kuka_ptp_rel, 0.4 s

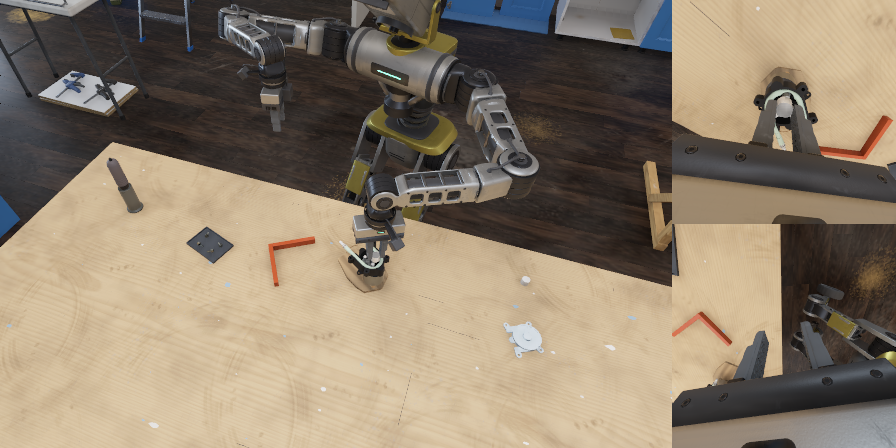R joints 104 58 -84 125 -73 100 -51, 340 -206 248, 0 1 -100, -87 -50 0, 41. L joints 88 45 -89 92 -92 90 -87, 485 220 136, 0 1 -100, 71 -70 0, 19. Torso joints 361. Base. Camera 1054 530 1002, -52 -39 -76, -60 80 -1

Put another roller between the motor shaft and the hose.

R: PTP_REL {A1 0.12, A2 -0.10, A3 -0.02, A4 0.08, A5 -0.18, A6 0.17, A7 0.42}
R: GRIP(40.4)
L: PTP_REL {A1 -0.37, A2 0.03, A3 -0.25, A4 0.31, A5 -0.65, A6 -0.54, A7 0.22}
L: GRIP(11.4)
